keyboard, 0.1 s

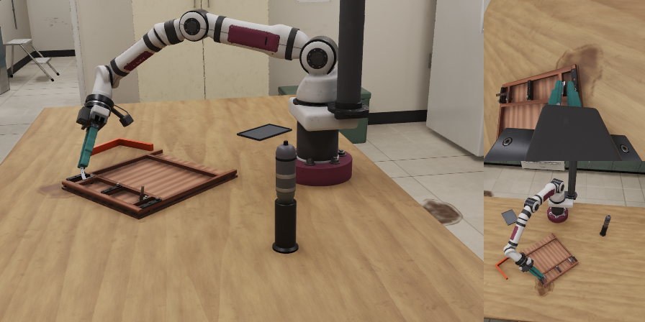R -387 441 1289, -15 71 -68, -55 51 66, 9. Camera 1254, -1 33 95, 100 2 0

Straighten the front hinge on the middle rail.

-
